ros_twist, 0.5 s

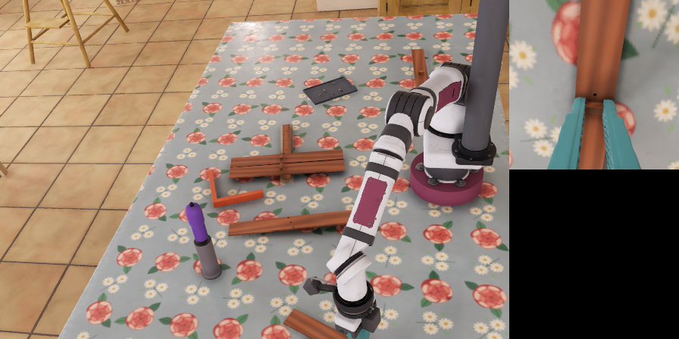R 169 502 17, -7 3 -100, -40 -92 0, 18. Camera 111 1071 959, 26 -73 -64, -97 -22 -14

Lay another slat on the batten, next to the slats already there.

twist: {linear: {x: 0.003, y: -0.005, z: 0.051}, angular: {x: 0.00, y: 0.00, z: -0.03}}
gripper: {position: 0.000}
